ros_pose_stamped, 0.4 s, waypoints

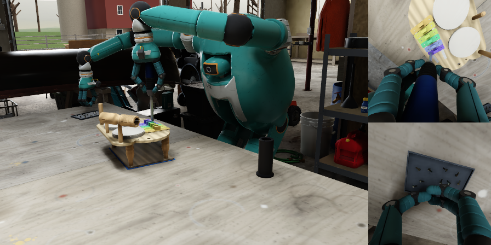R 494 -535 41, 0 0 -100, 89 46 0, 0, tips 0 -5 128, 12 3 129, -12 4 130. L 532 93 208, -6 3 -100, 70 -72 -6, 17, tips 0 18 145, 12 -17 146, -12 -16 147. Base. Camera 1105 1008 383, -59 -76 -26, -79 62 -3
right_pose: {position: {x: 0.4945, y: -0.5353, z: 0.0409}, orientation: {x: 0.521, y: 0.853, z: -0.001, w: 0.001}}
right_gripper: {position: 0.0000}
right_thumb: {thumb_x: 0.0000, thumb_y: -0.0055, thumb_z: 0.1283}
right_index: {index_x: 0.0115, index_y: 0.0028, index_z: 0.1294}
right_middle: {middle_x: -0.0115, middle_y: 0.0037, middle_z: 0.1298}
left_pose: {position: {x: 0.5319, y: 0.0930, z: 0.2077}, orientation: {x: -0.926, y: -0.376, z: 0.019, w: 0.027}}
left_gripper: {position: 0.0170}
left_thumb: {thumb_x: 0.0000, thumb_y: 0.0176, thumb_z: 0.1448}
left_index: {index_x: 0.0115, index_y: -0.0170, index_z: 0.1457}
left_middle: {middle_x: -0.0115, middle_y: -0.0160, middle_z: 0.1469}
base: {forward: 0.0000, left: 0.0000, turn_left: 0.000}

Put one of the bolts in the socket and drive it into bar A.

right_pose: {position: {x: 0.4939, y: -0.5343, z: 0.0431}, orientation: {x: 0.308, y: 0.951, z: -0.001, w: 0.001}}
right_thumb: {thumb_x: 0.0000, thumb_y: -0.0043, thumb_z: 0.1276}
right_index: {index_x: 0.0115, index_y: 0.0022, index_z: 0.1290}
right_middle: {middle_x: -0.0115, middle_y: 0.0022, middle_z: 0.1289}
left_pose: {position: {x: 0.5319, y: 0.0927, z: 0.2020}, orientation: {x: -0.926, y: -0.376, z: 0.020, w: 0.027}}
left_gripper: {position: 0.0020}
left_thumb: {thumb_x: 0.0000, thumb_y: -0.0074, thumb_z: 0.1328}
left_index: {index_x: 0.0115, index_y: 0.0109, index_z: 0.1308}
left_middle: {middle_x: -0.0115, middle_y: 0.0022, middle_z: 0.1395}
base: {forward: 0.0000, left: 0.0002, turn_left: 0.000}
